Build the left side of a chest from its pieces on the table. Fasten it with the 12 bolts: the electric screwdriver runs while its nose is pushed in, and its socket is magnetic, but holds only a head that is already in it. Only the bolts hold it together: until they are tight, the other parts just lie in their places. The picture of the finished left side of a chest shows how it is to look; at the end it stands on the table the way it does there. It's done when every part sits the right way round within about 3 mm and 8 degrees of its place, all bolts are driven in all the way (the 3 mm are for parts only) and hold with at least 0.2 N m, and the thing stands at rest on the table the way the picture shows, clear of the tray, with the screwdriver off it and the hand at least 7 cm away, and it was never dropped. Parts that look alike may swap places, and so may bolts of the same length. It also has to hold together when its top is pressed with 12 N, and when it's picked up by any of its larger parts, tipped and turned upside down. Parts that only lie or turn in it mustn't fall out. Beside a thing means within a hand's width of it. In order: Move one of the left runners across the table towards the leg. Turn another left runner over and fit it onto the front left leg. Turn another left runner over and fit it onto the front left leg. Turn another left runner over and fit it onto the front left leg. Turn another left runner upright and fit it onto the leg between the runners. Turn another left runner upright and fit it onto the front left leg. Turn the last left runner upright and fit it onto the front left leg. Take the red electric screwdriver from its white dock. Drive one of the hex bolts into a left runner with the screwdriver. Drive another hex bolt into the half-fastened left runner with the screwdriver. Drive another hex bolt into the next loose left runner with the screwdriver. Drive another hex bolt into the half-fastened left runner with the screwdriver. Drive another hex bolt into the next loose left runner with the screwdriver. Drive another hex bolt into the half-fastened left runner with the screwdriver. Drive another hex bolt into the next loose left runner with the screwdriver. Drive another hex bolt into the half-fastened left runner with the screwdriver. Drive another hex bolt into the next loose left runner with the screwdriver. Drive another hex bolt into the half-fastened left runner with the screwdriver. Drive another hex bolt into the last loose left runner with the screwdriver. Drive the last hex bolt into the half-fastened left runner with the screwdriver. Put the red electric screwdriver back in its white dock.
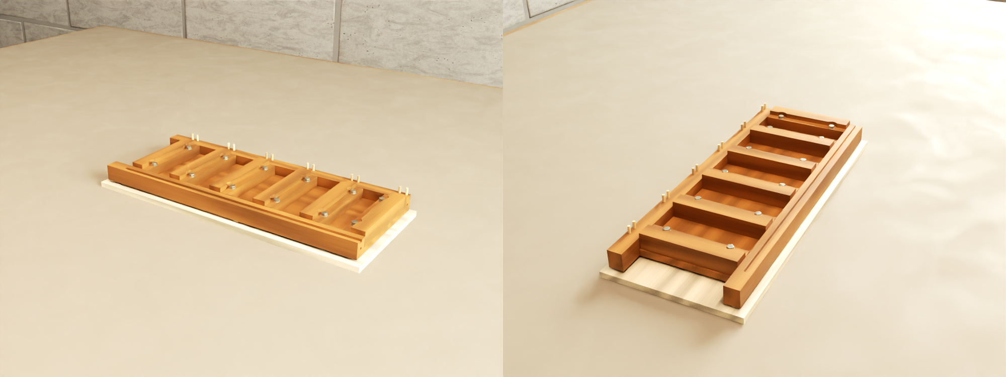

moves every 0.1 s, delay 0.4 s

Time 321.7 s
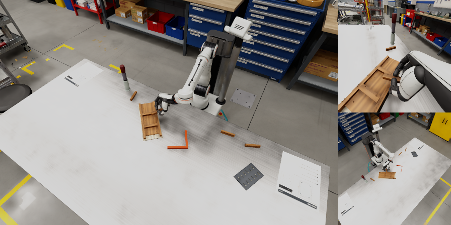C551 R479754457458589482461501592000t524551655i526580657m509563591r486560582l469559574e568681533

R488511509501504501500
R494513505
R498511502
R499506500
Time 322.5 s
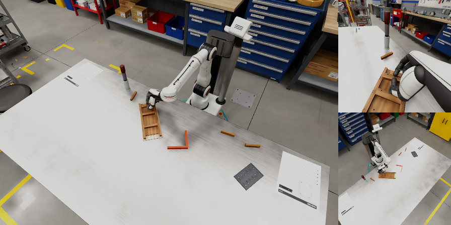C551 R461759472455589490478499598000t524551655i526580657m509563591r486560582l469559574e565681528

hold
hold
hold
hold
Rt501504499
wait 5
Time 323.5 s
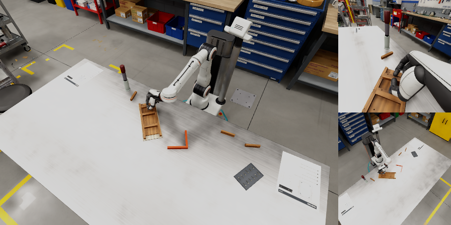C551 R461759472454589491478499598000t524551655i526580657m509563591r486560582l469559574e565681527

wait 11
Rt501504498
hold
hold
hold
R500502501
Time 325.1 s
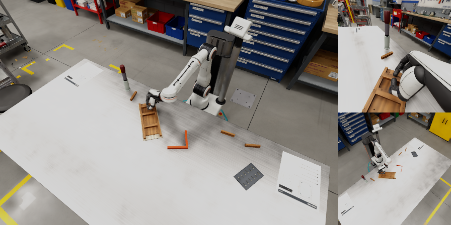C551 R461759472454589491478499598000t524551655i526580657m509563591r486560582l469559574e565681527

R501507501499500502500
R501510500498499502500
R501509500499499501500
R500506500
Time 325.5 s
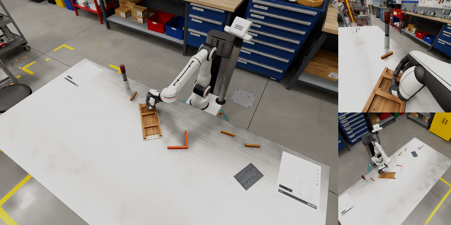C551 R461759472454589491478499598000t525551655i526580657m509563591r486560582l469559574e565681527

R498503500
R497501500500500501500
R498502500499500502500
R500504500499500503500
